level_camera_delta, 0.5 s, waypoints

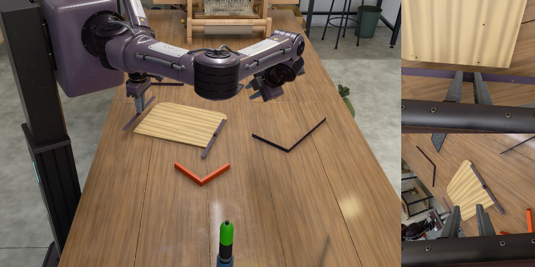R 162 639 1160, -36 70 61, 36 71 -61, 25. L -227 831 1375, 0 100 0, -34 0 -94, 17. Base. Camera 1655, 0 57 82, 100 0 0

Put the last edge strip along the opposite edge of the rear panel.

R500500500 L500509499500500500483
